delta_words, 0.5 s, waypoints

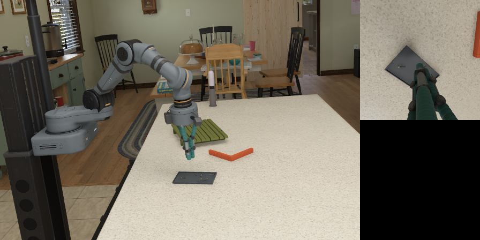R -11 554 1481, 4 100 8, 28 -9 96, 5. Base. Camera 631, -2 27 96, 100 8 0

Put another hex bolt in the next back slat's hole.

R right 13 up 23 away 63 tipaway 9 ccw 28 tipright 10 close 5 B500500500
